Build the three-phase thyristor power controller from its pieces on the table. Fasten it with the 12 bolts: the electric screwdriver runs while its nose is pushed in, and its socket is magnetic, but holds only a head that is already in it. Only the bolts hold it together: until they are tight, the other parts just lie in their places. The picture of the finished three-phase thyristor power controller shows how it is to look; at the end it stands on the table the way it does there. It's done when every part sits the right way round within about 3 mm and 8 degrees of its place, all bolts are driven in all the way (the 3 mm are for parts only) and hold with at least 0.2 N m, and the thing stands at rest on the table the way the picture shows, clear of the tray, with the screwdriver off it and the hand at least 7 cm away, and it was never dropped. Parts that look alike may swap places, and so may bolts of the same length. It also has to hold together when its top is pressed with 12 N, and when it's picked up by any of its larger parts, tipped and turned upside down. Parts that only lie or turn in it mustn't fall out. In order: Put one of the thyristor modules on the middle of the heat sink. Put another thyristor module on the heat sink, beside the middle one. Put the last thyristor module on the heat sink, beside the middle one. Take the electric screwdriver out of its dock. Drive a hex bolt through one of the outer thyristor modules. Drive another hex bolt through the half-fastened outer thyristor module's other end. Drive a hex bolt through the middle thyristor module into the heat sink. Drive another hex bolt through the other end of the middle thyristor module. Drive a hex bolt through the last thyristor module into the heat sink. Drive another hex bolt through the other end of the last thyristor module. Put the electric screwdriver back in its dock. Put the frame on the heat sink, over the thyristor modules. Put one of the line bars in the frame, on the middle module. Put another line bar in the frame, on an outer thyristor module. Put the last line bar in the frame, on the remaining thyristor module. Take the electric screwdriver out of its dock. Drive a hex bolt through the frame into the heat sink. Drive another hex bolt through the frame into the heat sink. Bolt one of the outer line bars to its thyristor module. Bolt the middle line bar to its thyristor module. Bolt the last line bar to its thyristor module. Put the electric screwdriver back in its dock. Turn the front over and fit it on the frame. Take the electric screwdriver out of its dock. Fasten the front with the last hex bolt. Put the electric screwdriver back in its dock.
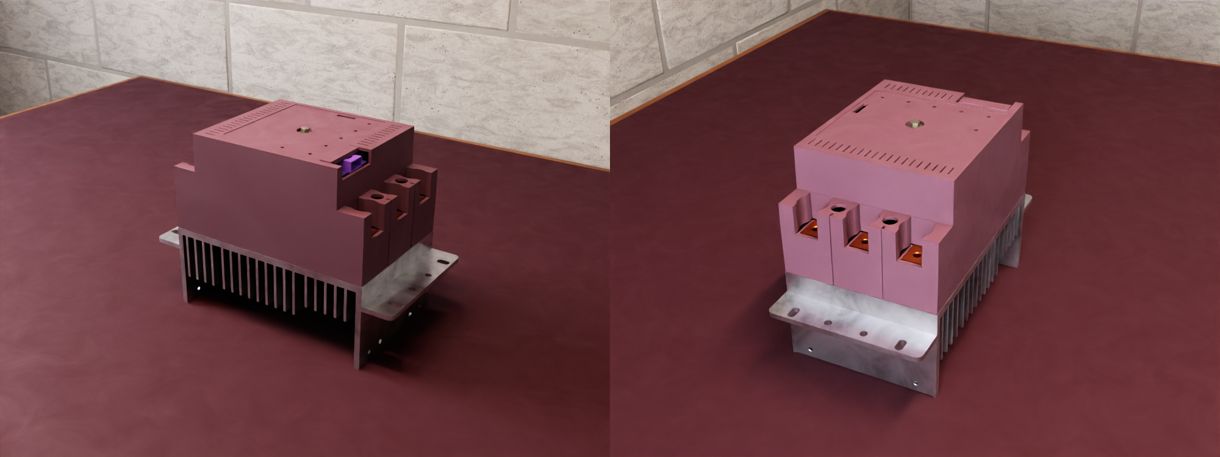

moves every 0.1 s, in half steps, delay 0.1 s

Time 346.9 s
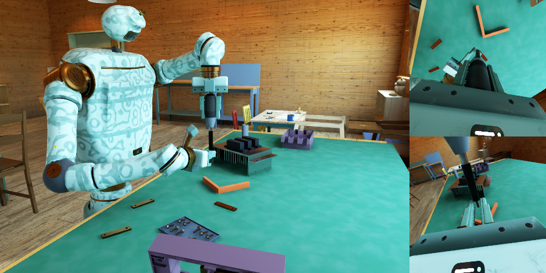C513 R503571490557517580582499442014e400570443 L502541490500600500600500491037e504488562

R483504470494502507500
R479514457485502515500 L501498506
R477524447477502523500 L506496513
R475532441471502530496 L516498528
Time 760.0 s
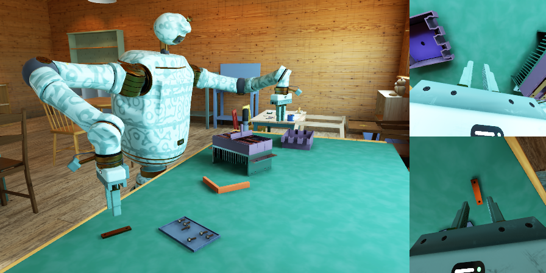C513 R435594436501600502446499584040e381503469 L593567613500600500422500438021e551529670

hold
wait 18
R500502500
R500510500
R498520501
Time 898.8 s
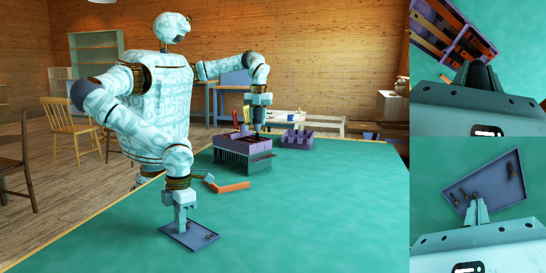C513 R479609435500600499549499413004e420517453 L554560559500600498592499461036e556494631

L500510500
hold
hold
hold
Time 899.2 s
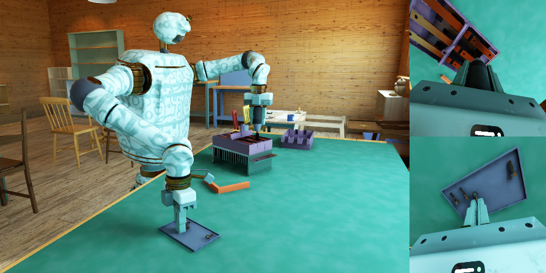C513 R479609435500600499549499413004e420517453 L554560559500600499592499460036e556494631

hold
hold
hold
hold
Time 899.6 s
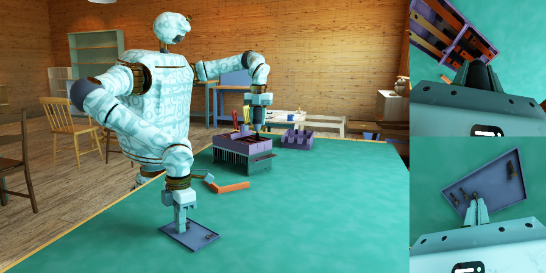C513 R479609435500600499549499413004e420517453 L554560559500600499592499460036e556494631

Le509542505
hold
hold
hold
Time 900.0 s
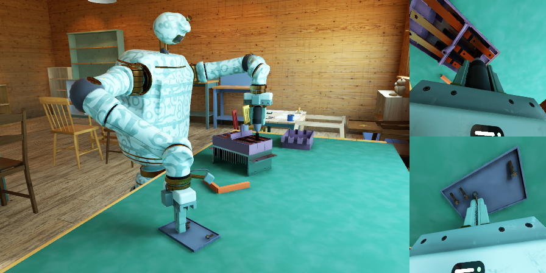C513 R479609435500600499549500413004e419517453 L554560559500600499592499460036e557498631

hold
hold
hold
hold
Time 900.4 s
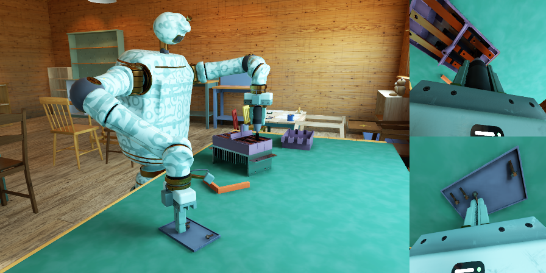C513 R479609435500600499549499413004e420517453 L554560559500600499592499460036e557498632

hold
hold
hold
hold
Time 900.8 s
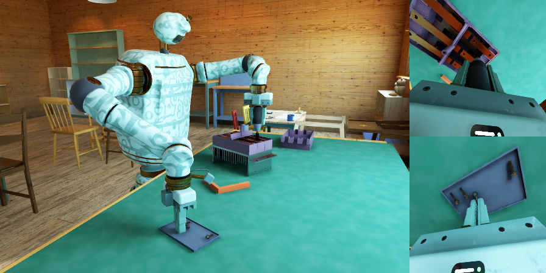C513 R479609435500600499549499413004e420517453 L554560559500600499592499460036e557498632

hold
hold
hold
hold
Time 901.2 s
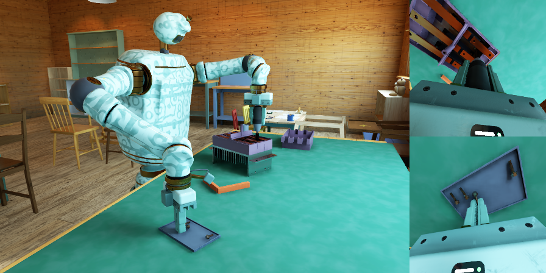C513 R479609435500600499549499413004e420517453 L554560559500600499592499460036e557498632

hold
hold
hold
hold
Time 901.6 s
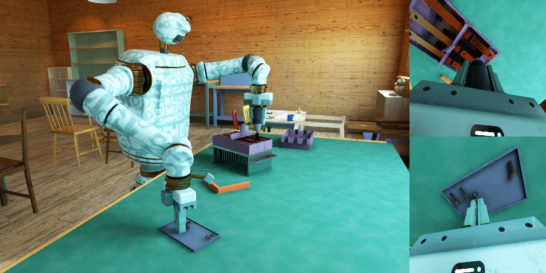C513 R479609435500600499549499413004e420517453 L554560559500600499592499460036e557498632

hold
hold
hold
R500496500 L498508501
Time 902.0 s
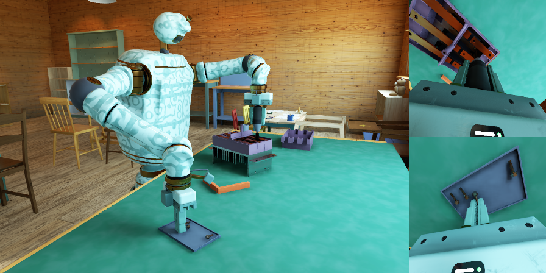C513 R479609435500600499549499413004e420517453 L554560559500600499592499460036e557498632

R501488502 L498502501
R507476510500500496500 L498490501
R517466523504502489500 L499472503
R528464540508502483500 L498456501
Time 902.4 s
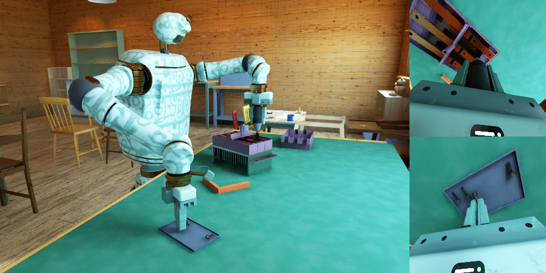C513 R480607436501600499549499413004e418516453 L554559559500600499592499460036e557497632

R539466561511502474500 L497438497500502500500
R548470575513504468500 L493436490500508500500
R550472581515504465500 L489440479500518500500
R551472585517504462500 L482448462500528500500
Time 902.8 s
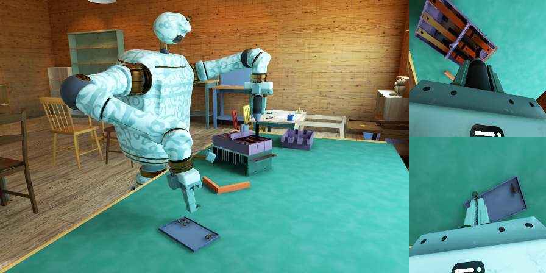C513 R488599448519598506546496411004e412515454 L553548558500600499591500458036e556491631

R552472586517504462500 L472458445500536500500
R554472586517504462500 L464470431500542500500
R555472583517504462500 L458482422500546500500
R555472583517504464500 L458488422497544499500
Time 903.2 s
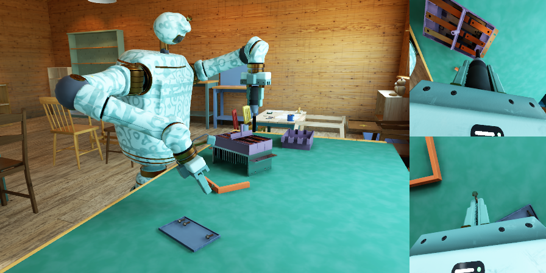C513 R501593467545588515542494409004e409515455 L547539547499600499576500435036e552487619

R553472584517502464500 L464490431497538499500
R551472583515502463500e524508494 L473490446498530501500
R550472581515502465500 L481490465498520501500
R547472580516502467500 L490494482497512499500
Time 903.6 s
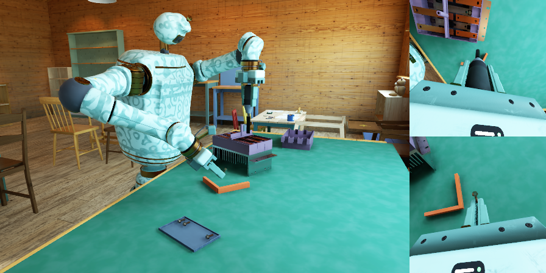C513 R513587484567570523538494408004e413517454 L539537532498600499554500416036e547489604

R546472582516502467500 L495494493
R545468585517502464500e514580513
R548466582519502463500
R549464579519502463500
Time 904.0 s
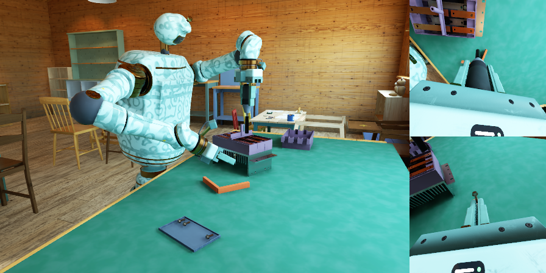C513 R524581502583549529535495407004e418528455 L538536529499600498549499413036e545489602

R550470572516502467500
R549476564514502472500
R543484549509502481500
R537494534505502487500
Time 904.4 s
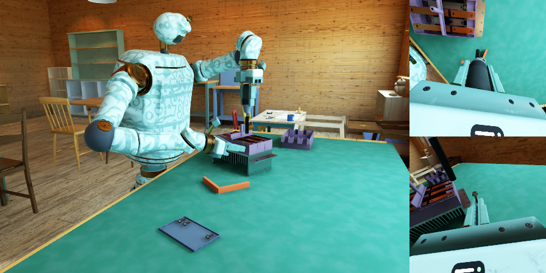C513 R535574518592523533534499406004e423550463 L538536529499600498549499413036e545490602

R527500521
R515502511
R506500504
hold
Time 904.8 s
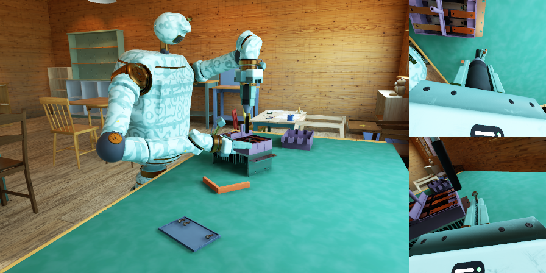C513 R541574522593517532533499406004e428557467 L538536529499600498549499413036e545489602

hold
hold
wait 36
L499498498
L503500492500502500500
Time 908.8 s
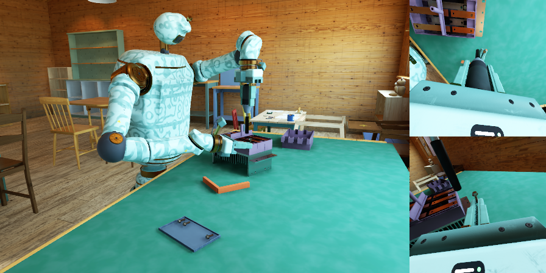C513 R542574523593517532533499406004e429557467 L538536529499600498549499413036e545490602

L506502482500506500500
L511506474500508500500
L511506476499506498500
L506504484499504498500
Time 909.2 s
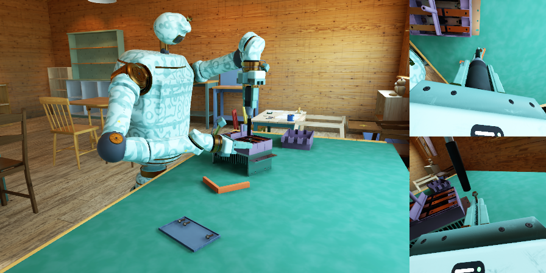C513 R542574523593517532533499406004e429557467 L540538525498600499546500411036e544491598

L503502492
L502500499
hold
L498498501
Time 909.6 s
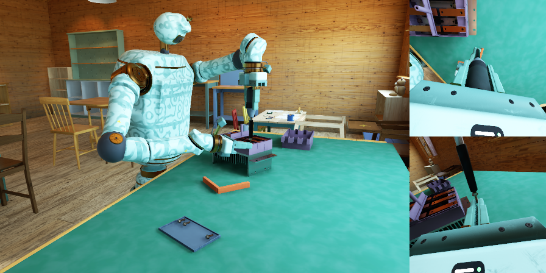C513 R542574523593517532533499406004e429557467 L541539523499600499544499410036e542493595

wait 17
L498498501
L498500501
L498502501
L499504503
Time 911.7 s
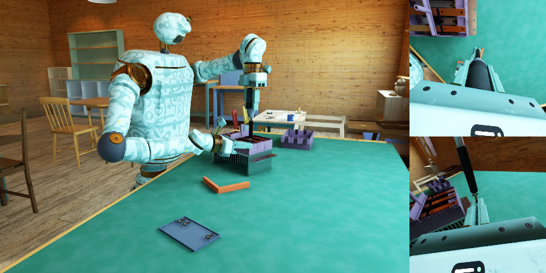C513 R542574523593517532533499406004e429557467 L541539523499600499544499410036e542493595

L501502502500506500500
L500502500500514500500
L498500501500522500500
L498500501499530498500
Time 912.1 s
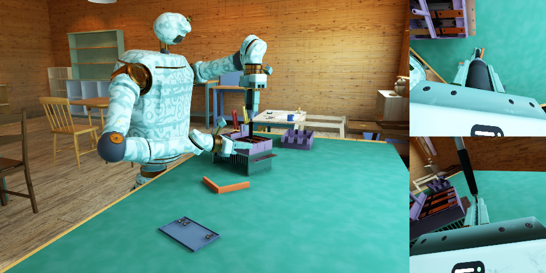C513 R542574523593518532533499406004e429557467 L541540523498600499538500407036e543494595

L498500501499532498500
L498500501500530500500
L498498501500526500500
L498496501500520500500
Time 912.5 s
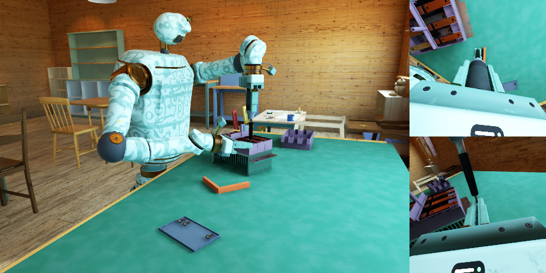C513 R542574523593517532533499406004e429557467 L541541523499600499515499401036e543497595

L498496501500512500500
hold
hold
hold
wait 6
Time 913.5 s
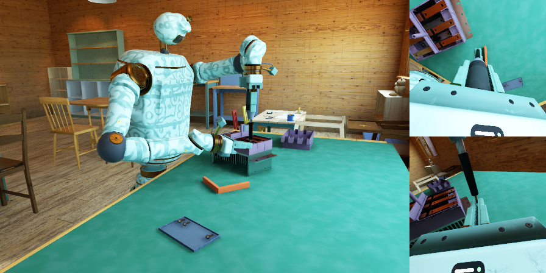C513 R542574523593517532533499406004e429557467 L541541523499600499508499400036e543498595

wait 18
R500500500500500500515
R500500500500500500510
hold
hold
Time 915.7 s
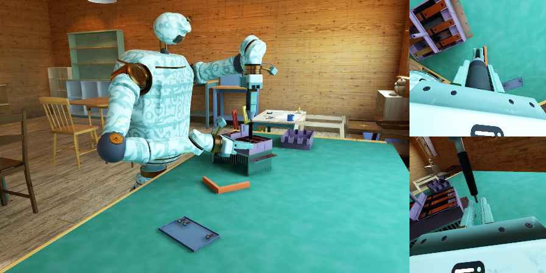C513 R542574522593517532533499406014e429557467 L541541523499600499508499400036e543498595

R496498502
R491496499
R484496494501500502500
R476500480508502509500
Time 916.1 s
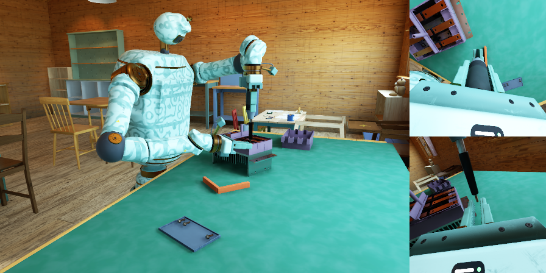C513 R540574522593517532533499406014e428557467 L541541523499600499508499400036e543498595

R470506465516506517500 L499496503
R465512450528512529500 L498492512
R463518435536518539496 L495484524
R468522425541524545500 L492476543
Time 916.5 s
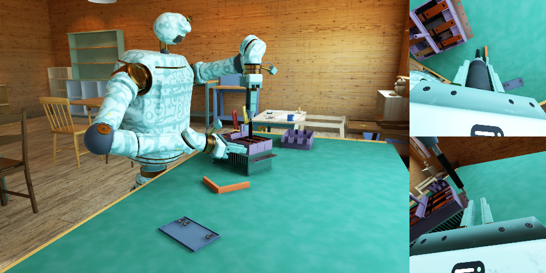C513 R533576513591528530525520405014e422550463 L541540525499600499508499400036e544497596

R472524419543528549500 L487474562
R471524417542532547500 L484480579
R466524416542536547500 L481490589
R466522416539540546500 L481504589503500501500
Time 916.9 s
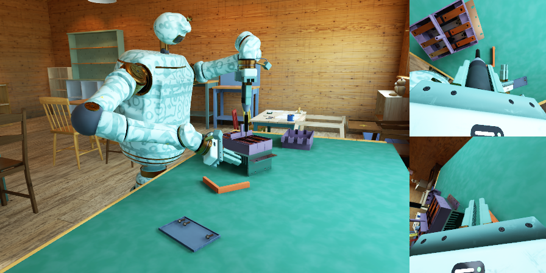C513 R526581495583551523490554416009e417534457 L538536539499600498508499400036e550493608

R468524416537544545500 L484516579
R467528418536546543500 L488522558
R465528419535550541500 L492522538
R465524417530552539500 L494516518
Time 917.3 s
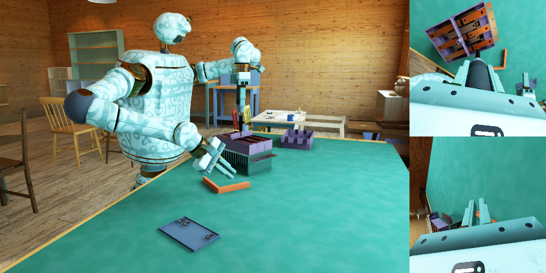C513 R519587477569571515446564445009e413525455 L535540554499600499508499400036e555494622

R466522415527554538500 L496510506
R466522415525558537500
R467522418522560536500e515494496
R467522418517562534500
